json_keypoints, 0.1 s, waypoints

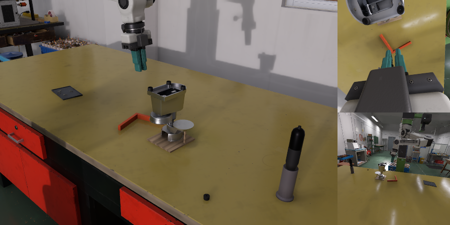R 620 -127 1007, 5 -13 -99, -99 12 -6, 11. Base. Camera -126 -928 1346, 68 60 -43, 67 -74 2
{"arm": {"points": [614.2, -111.4, 1125.7, 634.9, -129.1, 1007.8, 604.3, -125.3, 1005.9]}, "base": [0.0, 0.0, 0.000]}

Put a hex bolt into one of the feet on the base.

{"arm": {"points": [621.4, -77.1, 1127.9, 645.4, -98.7, 1011.3, 614.7, -96.6, 1008.7]}, "base": [0.0, 0.8, 0.000]}
